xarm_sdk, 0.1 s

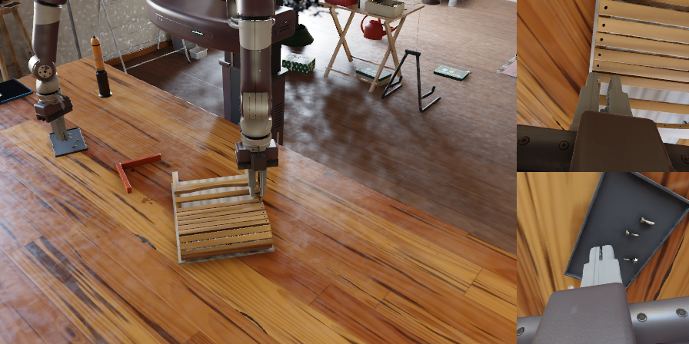R 472 -237 34, 1 4 -100, -97 -23 -2, 2. L 329 455 103, 5 6 -100, 78 -63 0, 13. Base. Camera 1026 1089 825, -60 -55 -58, -67 74 0
right.set_servo_cartesian([472.1, -236.6, 33.8, -178.8, 2.2, -76.7])
right.set_gripper_position(14)
left.set_servo_cartesian([328.8, 455.4, 103.1, -179.9, -4.5, 50.9])
left.set_gripper_position(118)
base.move(0.0, 0.0, 0.0)

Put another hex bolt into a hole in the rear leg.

right.set_servo_cartesian([473.9, -189.8, 57.3, -177.2, 11.8, -79.3])
right.set_gripper_position(2)
left.set_servo_cartesian([341.7, 417.5, 121.4, -182.3, 1.3, 38.4])
base.move(0.0, -0.2, 0.0)
